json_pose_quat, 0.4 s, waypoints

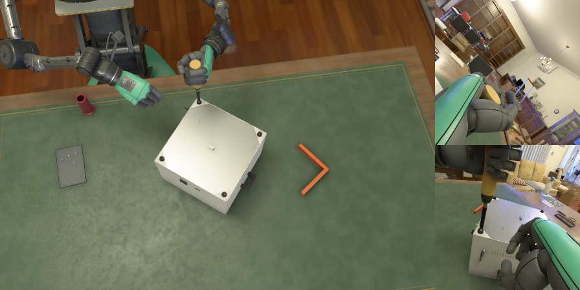R 503 206 251, -10 44 -89, 73 64 23, 2, tips 18 34 106, 18 60 108, 6 43 74, -10 40 66, -22 39 60. L 533 272 402, 25 -96 12, -96 -26 -10, 0, tips 36 -63 103, 20 -36 70, 5 -34 69, -9 -33 63, -22 -31 60. Base. Camera 1095 311 1296, -36 5 -93, 14 99 0
{"right": {"position": [0.503, 0.206, 0.251], "rotation": [0.137, -0.380, -0.895, -0.189], "gripper": 0.002, "thumb": [0.018, 0.034, 0.106], "index": [0.018, 0.060, 0.108], "middle": [0.006, 0.043, 0.074], "ring": [-0.010, 0.040, 0.066], "little": [-0.022, 0.039, 0.060]}, "left": {"position": [0.533, 0.272, 0.402], "rotation": [0.425, 0.504, -0.433, 0.614], "gripper": 0.000, "thumb": [0.036, -0.063, 0.103], "index": [0.020, -0.036, 0.070], "middle": [0.005, -0.034, 0.069], "ring": [-0.009, -0.033, 0.063], "little": [-0.022, -0.031, 0.060]}, "base": [0.000, 0.000, 0.000]}

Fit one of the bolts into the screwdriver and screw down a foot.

{"right": {"thumb": [0.017, 0.034, 0.106], "middle": [0.006, 0.043, 0.073], "ring": [-0.010, 0.041, 0.065]}, "left": {"position": [0.533, 0.272, 0.400], "rotation": [0.425, 0.506, -0.434, 0.613], "thumb": [0.034, -0.066, 0.101], "index": [0.022, -0.044, 0.056], "middle": [0.006, -0.044, 0.060], "ring": [-0.010, -0.042, 0.056], "little": [-0.023, -0.041, 0.048]}, "base": [0.000, -0.001, 0.000]}
